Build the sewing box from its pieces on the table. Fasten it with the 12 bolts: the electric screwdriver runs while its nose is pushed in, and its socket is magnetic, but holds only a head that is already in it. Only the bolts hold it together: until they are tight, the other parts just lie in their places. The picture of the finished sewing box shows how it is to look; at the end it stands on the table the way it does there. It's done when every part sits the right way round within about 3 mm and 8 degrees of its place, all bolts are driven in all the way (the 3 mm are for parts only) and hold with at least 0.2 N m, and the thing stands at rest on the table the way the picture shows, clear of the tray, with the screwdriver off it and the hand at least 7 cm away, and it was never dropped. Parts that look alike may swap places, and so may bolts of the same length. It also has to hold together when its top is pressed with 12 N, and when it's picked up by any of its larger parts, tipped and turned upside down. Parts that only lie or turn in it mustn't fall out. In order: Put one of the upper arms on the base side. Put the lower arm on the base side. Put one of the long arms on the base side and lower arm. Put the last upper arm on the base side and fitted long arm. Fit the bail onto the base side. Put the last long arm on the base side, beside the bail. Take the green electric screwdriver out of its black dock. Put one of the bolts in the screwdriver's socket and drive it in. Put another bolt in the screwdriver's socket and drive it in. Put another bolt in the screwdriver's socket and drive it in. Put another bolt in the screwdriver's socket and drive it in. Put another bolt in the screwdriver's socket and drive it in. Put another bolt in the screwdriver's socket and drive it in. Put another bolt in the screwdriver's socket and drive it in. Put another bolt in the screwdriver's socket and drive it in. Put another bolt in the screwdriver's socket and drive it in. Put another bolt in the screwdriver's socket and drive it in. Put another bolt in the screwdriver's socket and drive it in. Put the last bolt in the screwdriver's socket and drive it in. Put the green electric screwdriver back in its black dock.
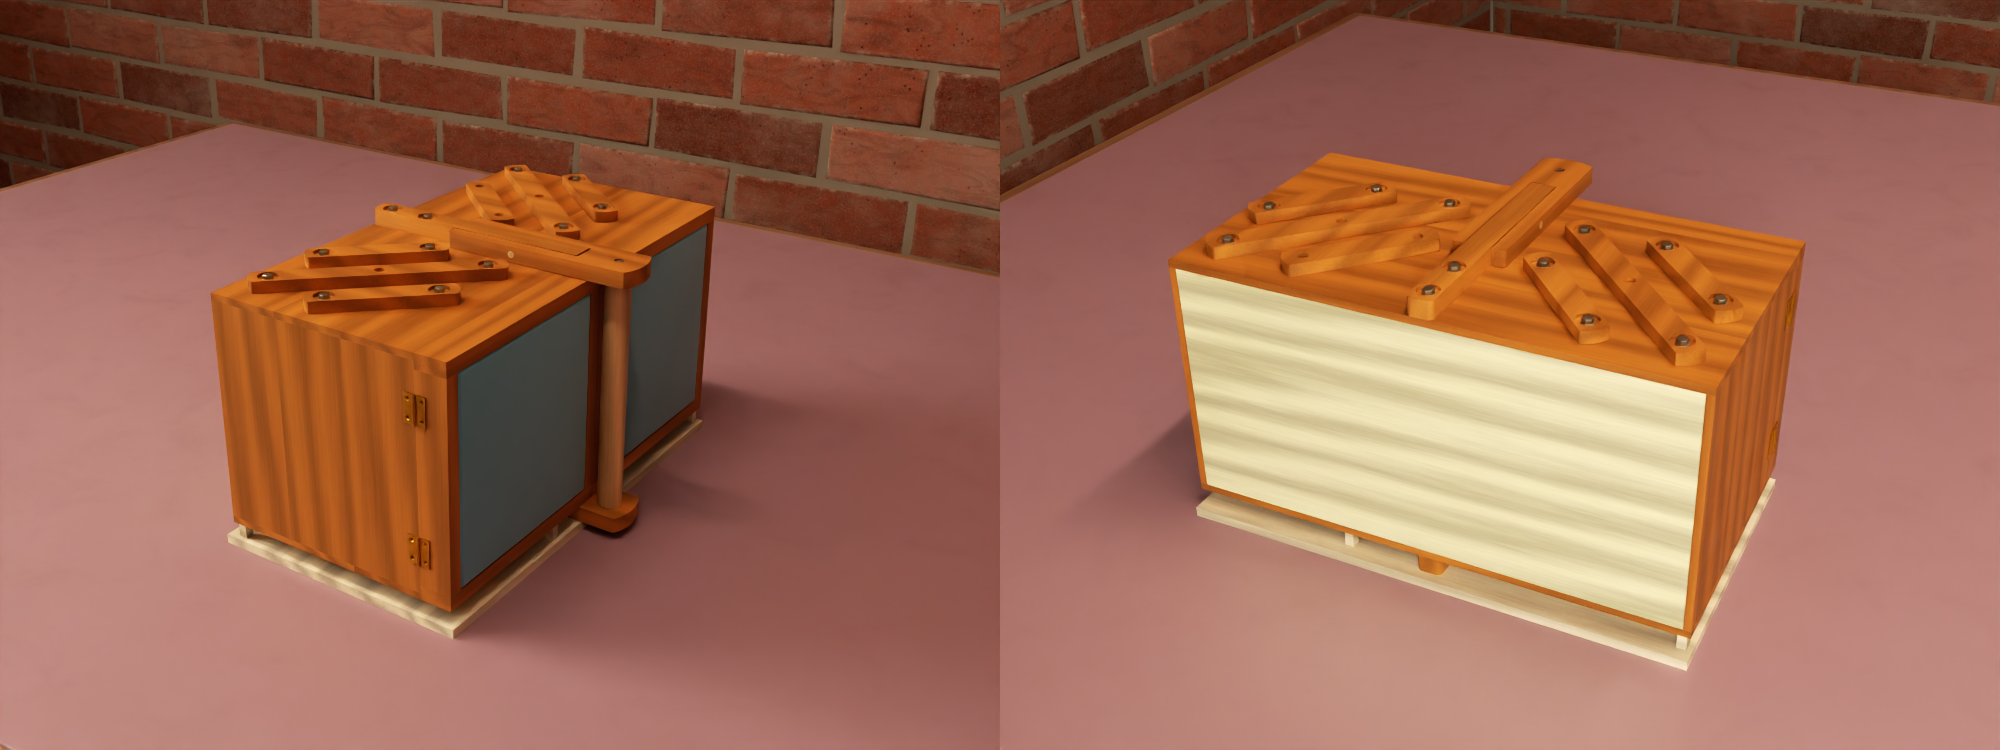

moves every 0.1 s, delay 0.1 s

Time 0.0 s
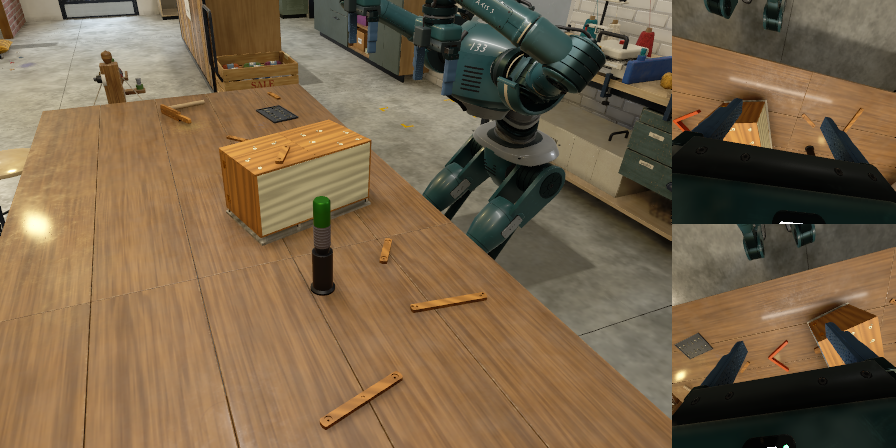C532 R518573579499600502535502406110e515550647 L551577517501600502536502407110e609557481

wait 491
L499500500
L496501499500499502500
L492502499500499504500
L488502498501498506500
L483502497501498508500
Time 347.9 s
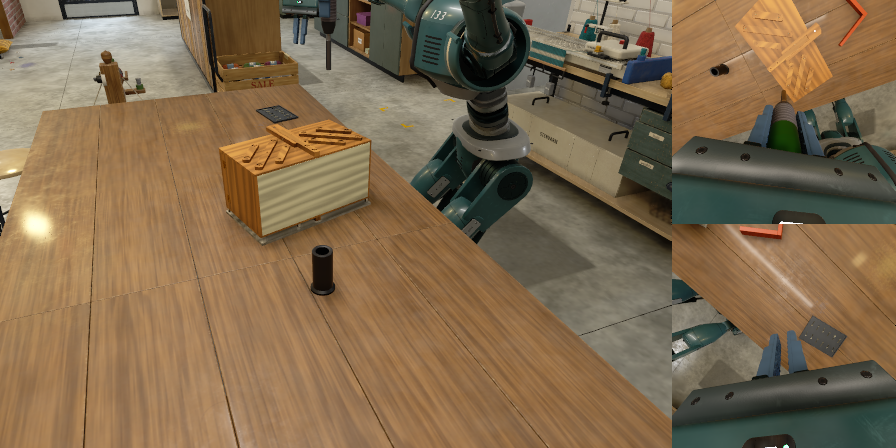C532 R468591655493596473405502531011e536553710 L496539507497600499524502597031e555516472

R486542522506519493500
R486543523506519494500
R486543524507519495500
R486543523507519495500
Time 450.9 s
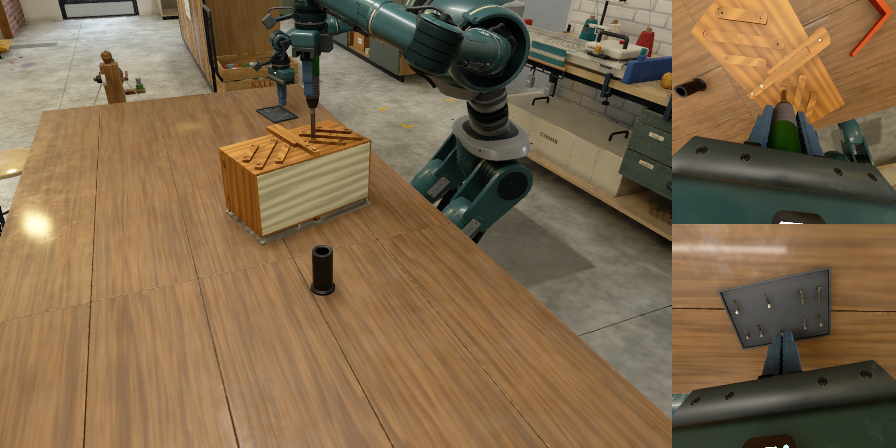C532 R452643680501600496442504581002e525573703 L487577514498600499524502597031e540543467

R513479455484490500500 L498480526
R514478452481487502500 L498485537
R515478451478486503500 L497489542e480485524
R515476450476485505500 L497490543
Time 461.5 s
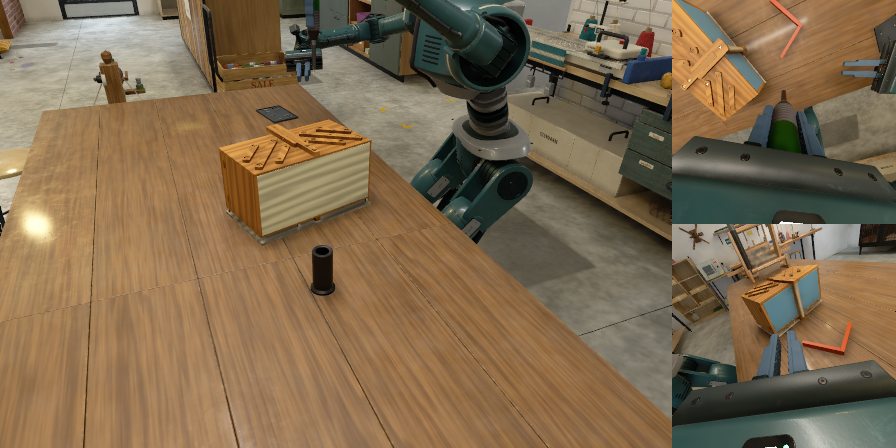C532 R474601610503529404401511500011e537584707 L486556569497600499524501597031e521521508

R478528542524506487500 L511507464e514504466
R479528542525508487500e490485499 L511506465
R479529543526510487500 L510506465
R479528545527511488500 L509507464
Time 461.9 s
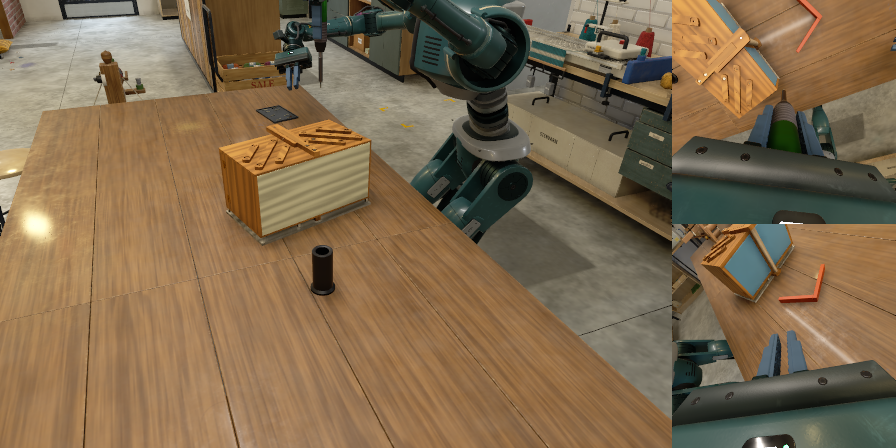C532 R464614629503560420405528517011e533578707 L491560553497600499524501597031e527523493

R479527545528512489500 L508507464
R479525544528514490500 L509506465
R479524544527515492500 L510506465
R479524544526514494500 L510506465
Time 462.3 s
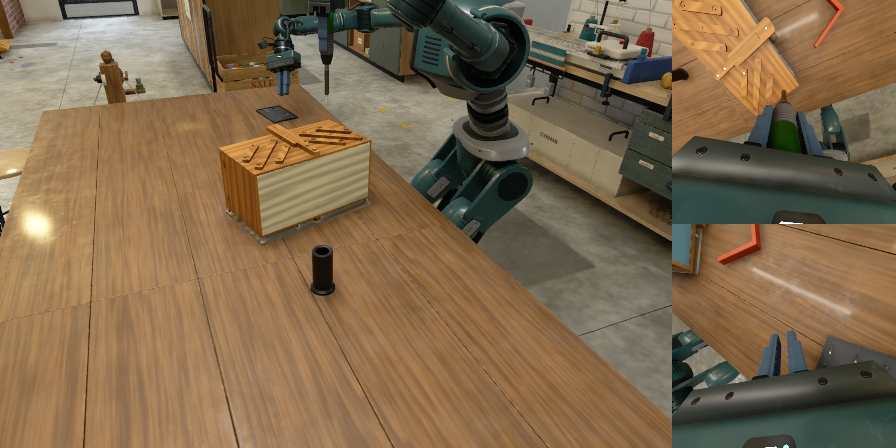C532 R455627650503586450417530547011e528575704 L495563537497600499524502597031e534528479

R479524544525514495500 L509506465e522509475
R478524544523514497500 L509506465
R478523543520512498500 L509505466
R481523539517510499500 L508506469
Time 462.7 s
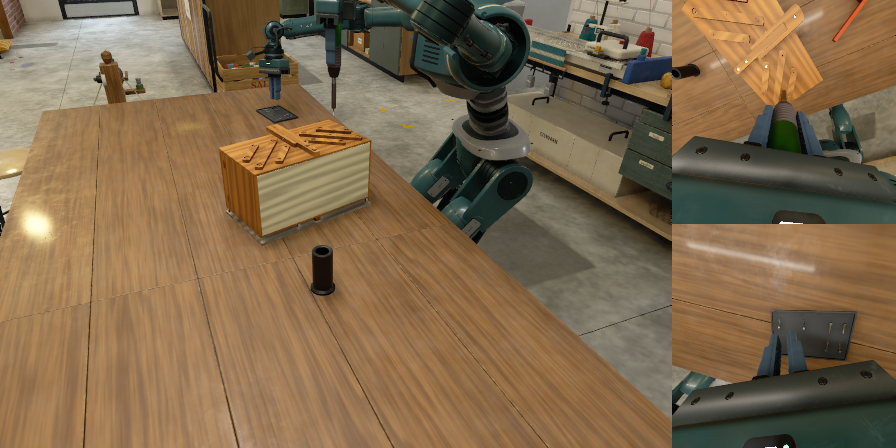C532 R445638673502599485433512573011e519574697 L500567520497600499524502597031e546535466

R483521533513507500500 L507508474
R486519524508504501500 L506511480
R491518514 L504513487
R495516506 L502511494
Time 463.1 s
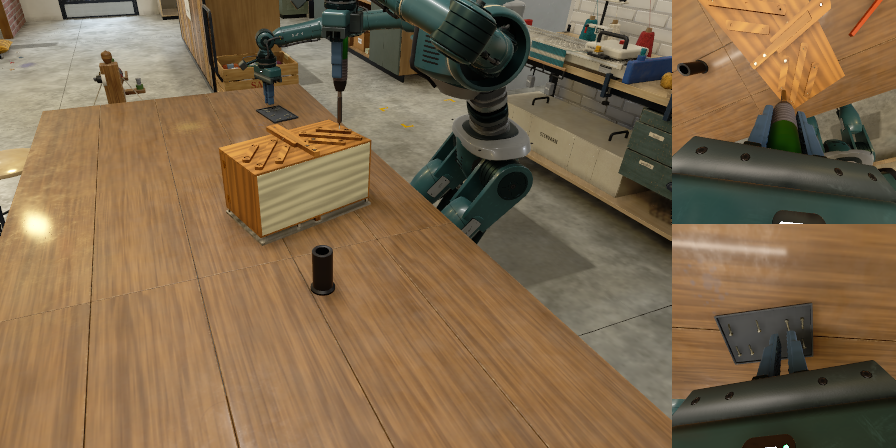C532 R439645684502600498439502579011e514575692 L502571511497600499524502597031e551539461

R498513502 L501508498
R499508500 L500504500
hold
hold
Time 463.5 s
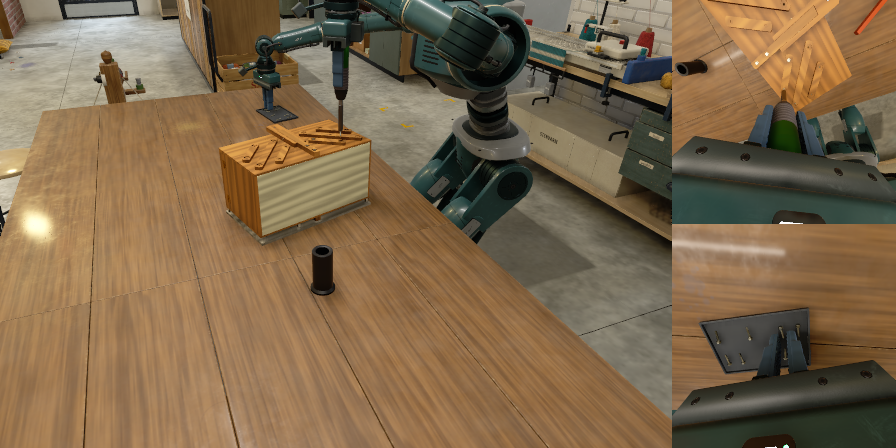C532 R438650685501600498438502579011e513578690 L502574510497600499524502597031e553541460

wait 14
L500500500
L501502500
L501504500
L501504500
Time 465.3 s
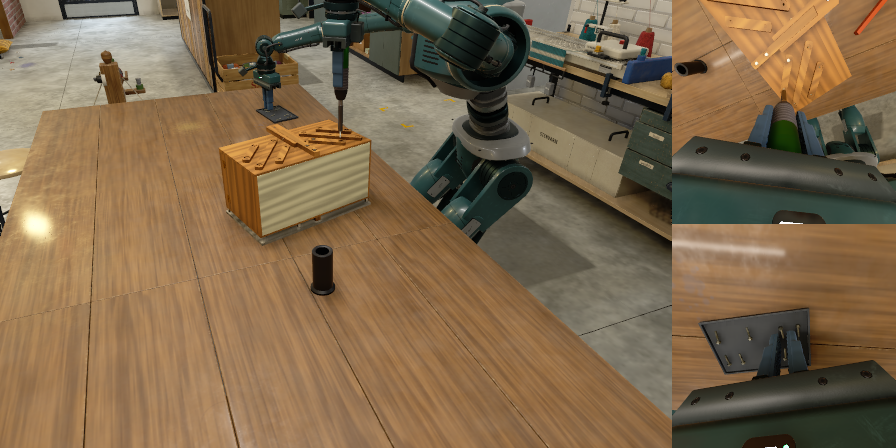C532 R438650685501600498438502579011e513578690 L502575510497600499524502597031e553541460

L501504500
L501505501
L500505501
L500504500
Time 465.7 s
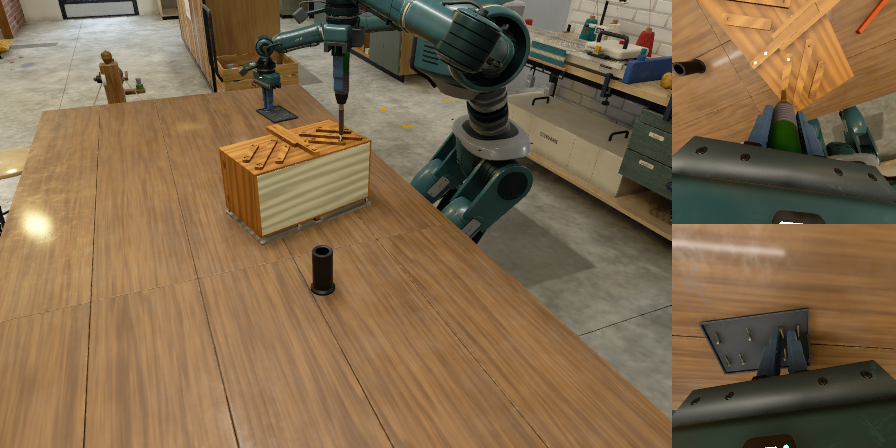C532 R438650685501600498438502579011e513578690 L503577511497600499524502597031e553542459

L500499500
hold
hold
hold
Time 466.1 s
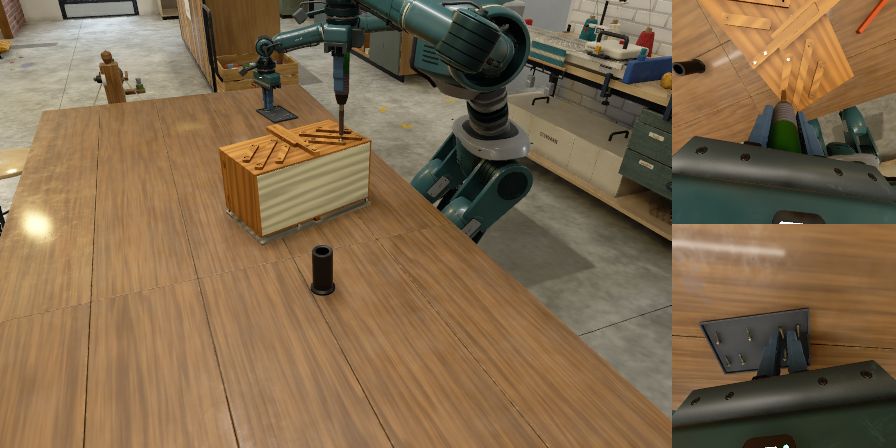C532 R438650685501600498438502579011e513578690 L503577511497600499524502597031e553542459

hold
hold
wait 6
L499501500
L499503500
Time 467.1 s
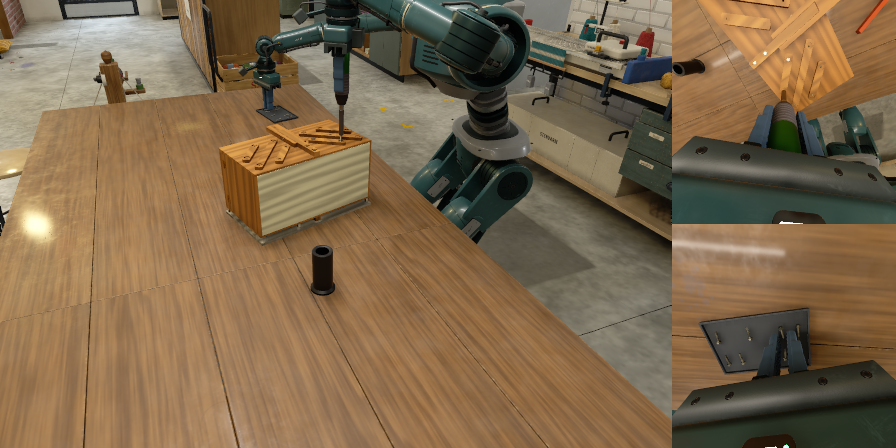C532 R438650685501600498438502579011e513578690 L503577511497600499524502597031e553542460

L500505499
hold
hold
L501503500
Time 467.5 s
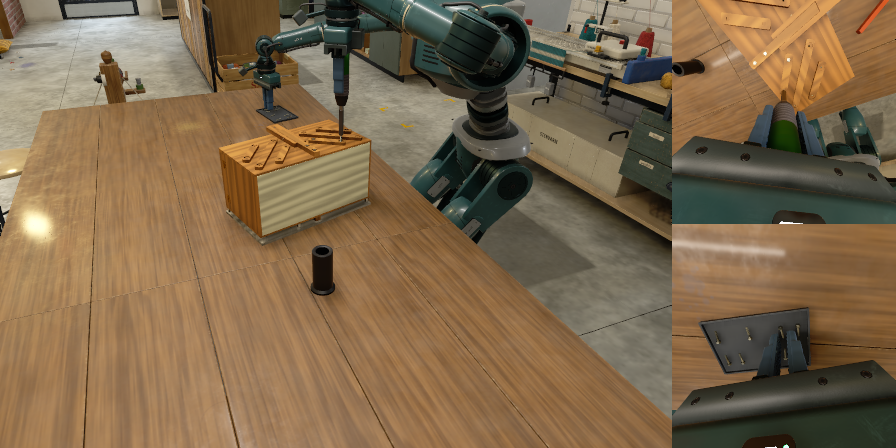C532 R438650685501600498438502579011e513578690 L502578510497600499524502597031e553543459

L501500501
L501500501
L500502501
L499504501
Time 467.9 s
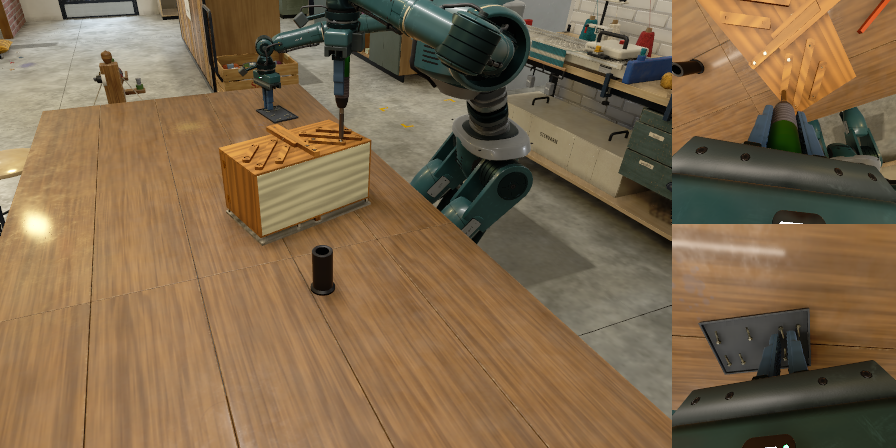C532 R438650685501600498438502579011e513578690 L503579511497600499524502597031e553543459

L499504501
L499505500
L499504499
hold
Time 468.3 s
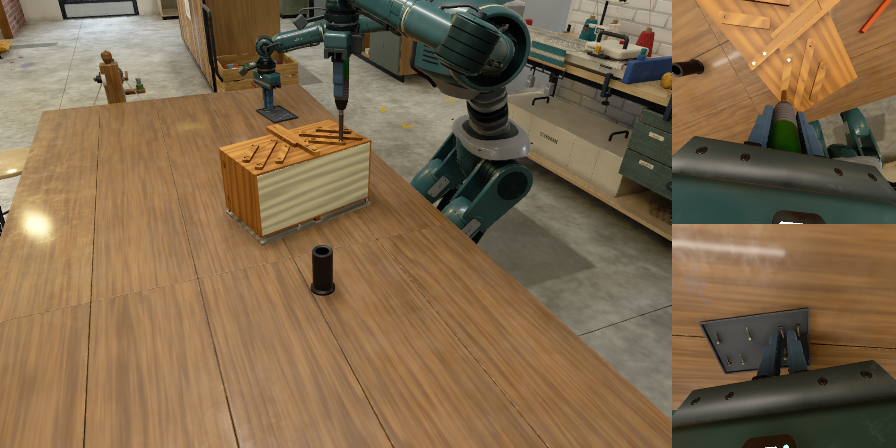C532 R438650685501600498438502579011e513578690 L502580511497600498524502597031e553543459

L500503499
L501504499
hold
hold
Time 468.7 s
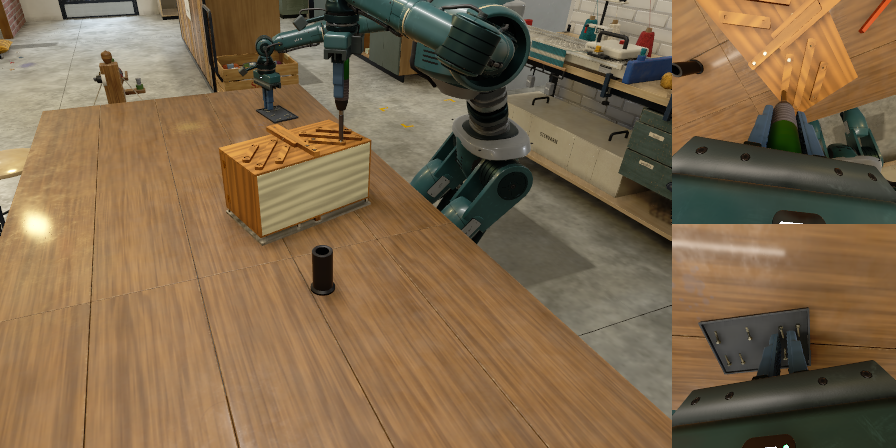C532 R438650685501600498438502579011e513578690 L503580510497600499524502597031e554544459

L500504501
hold
hold
hold
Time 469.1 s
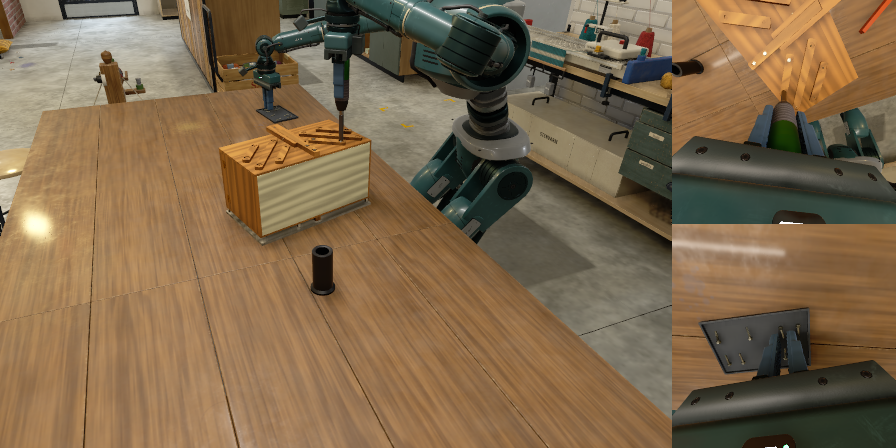C532 R438650685501600498438502579011e513578690 L503580510497600498524502597031e553544459

hold
hold
Le485538500
hold
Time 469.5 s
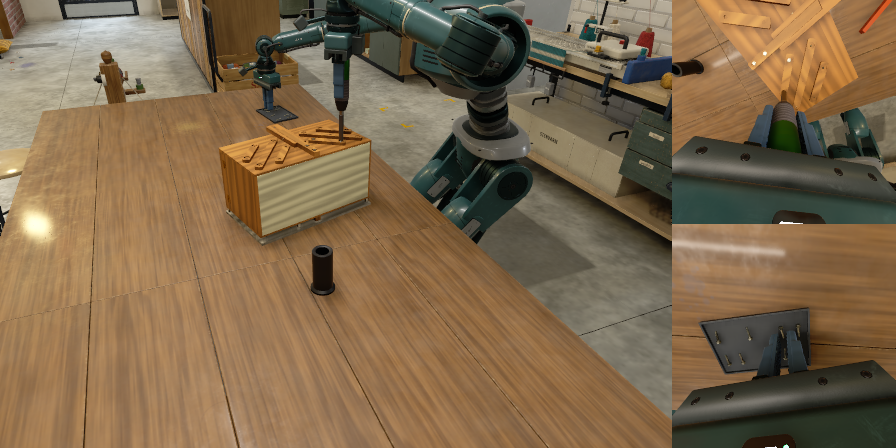C532 R438650685501600498438502579011e513578690 L503580511497600498524502597031e553544459

hold
hold
L500504500
L499505500
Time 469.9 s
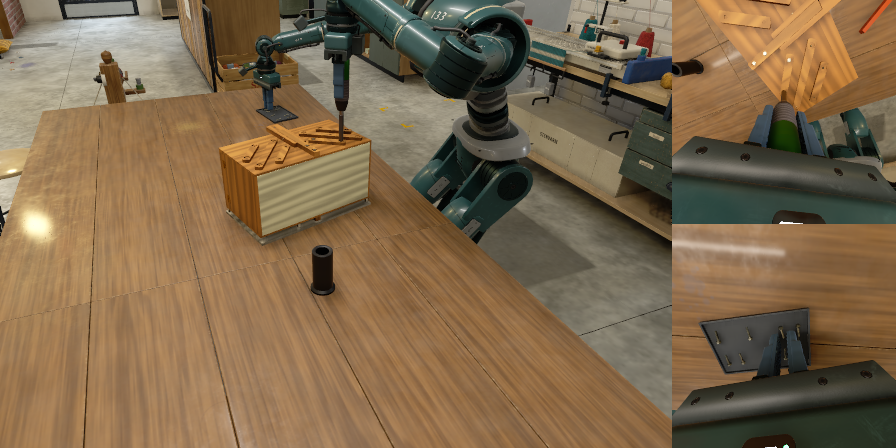C532 R438650685501600498438502579011e513578690 L503580510497600498524502597031e549553459

L500505500
L500505500
L500505500
L500506500
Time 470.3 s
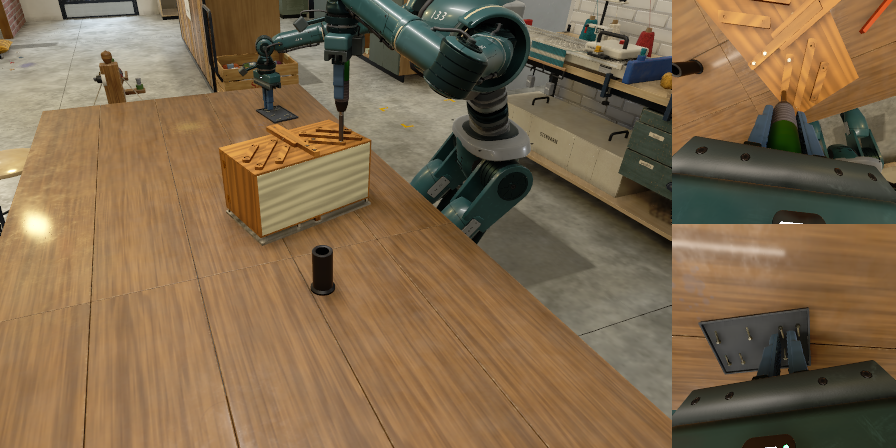C532 R438650685501600498438502579011e513578690 L503581510497600498524502597031e550553459

hold
hold
hold
hold
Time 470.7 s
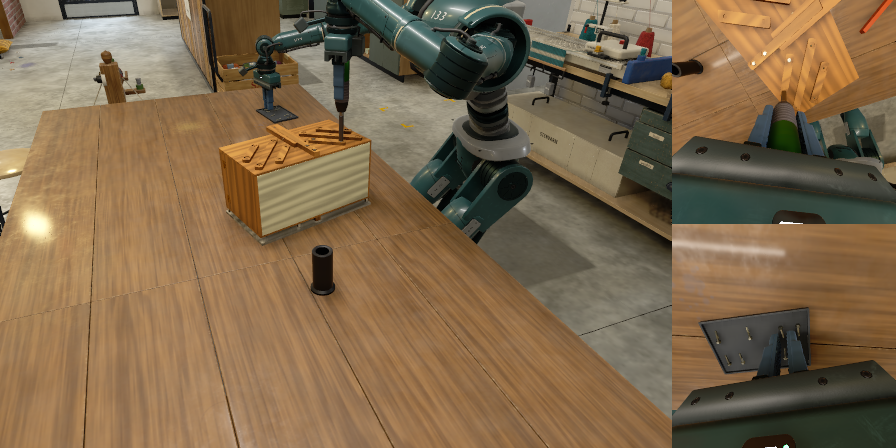C532 R439650685501600498438502579011e513578690 L503581510497600498524502597031e550553459

hold
Le497511500
L500506500
hold
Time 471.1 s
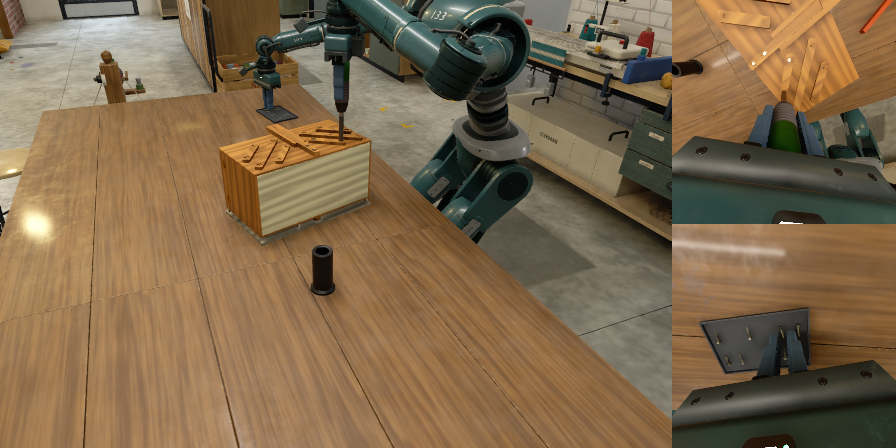C532 R439650685501600498438502579011e513578690 L503581510497600498524502597031e549555459

hold
hold
hold
hold
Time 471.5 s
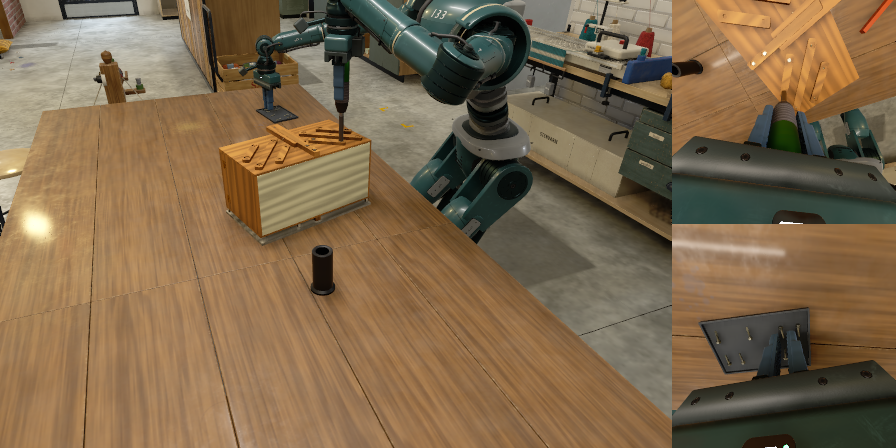C532 R439650685501600498438502579011e513578690 L503581510497600498524502597031e549555459

hold
L500506500
hold
hold
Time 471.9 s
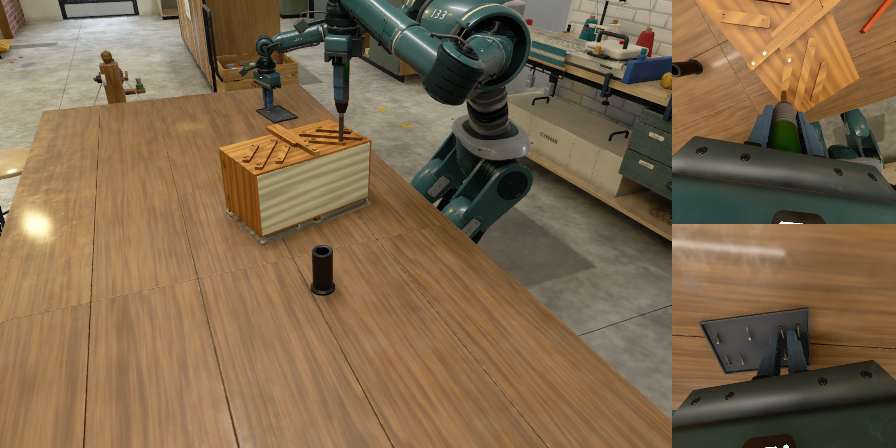C532 R439650685501600498438502579011e513578690 L503581510497600498524502597031e549556459

hold
L500506500
hold
hold
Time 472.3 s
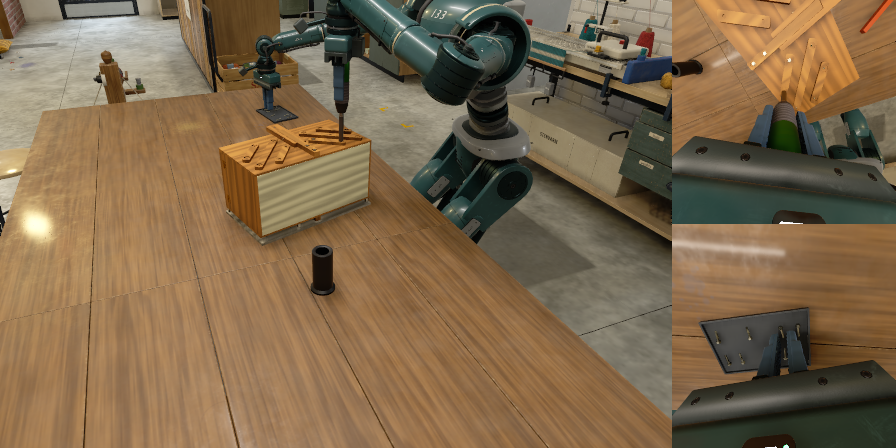C532 R438650685501600498438502579011e513578690 L503581510497600498524502597031e549556459

L499506500
hold
L500506500
hold
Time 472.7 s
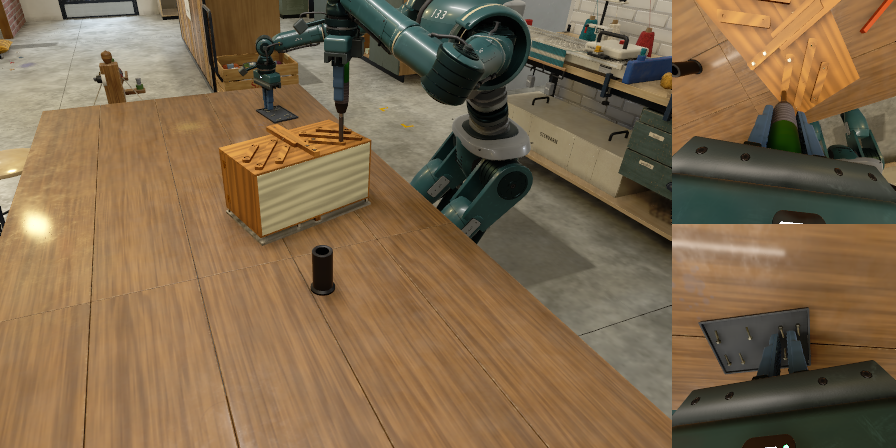C532 R439650685501600498438502579011e513578690 L502582510497600498524502597031e549556459

L500506500
hold
hold
L500506500
